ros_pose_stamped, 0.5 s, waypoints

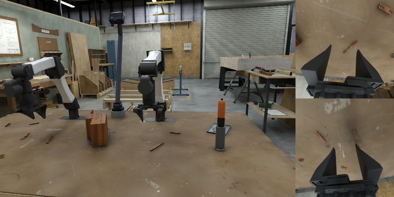R 400 -300 114, -6 6 -100, -4 100 6, 60. L 395 293 109, 5 -1 -100, 0 100 -1, 75. Camera 1331 450 419, -96 -17 -21, -17 99 -3
right_pose: {position: {x: 0.3995, y: -0.2997, z: 0.1143}, orientation: {x: 0.019, y: -0.999, z: -0.029, w: 0.029}}
right_gripper: {position: 0.0599}
left_pose: {position: {x: 0.3950, y: 0.2935, z: 0.1095}, orientation: {x: 0.001, y: 1.000, z: -0.004, w: 0.027}}
left_gripper: {position: 0.0750}

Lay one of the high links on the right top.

right_pose: {position: {x: 0.4023, y: -0.3956, z: 0.0444}, orientation: {x: 0.156, y: -0.983, z: 0.012, w: 0.093}}
right_gripper: {position: 0.0374}
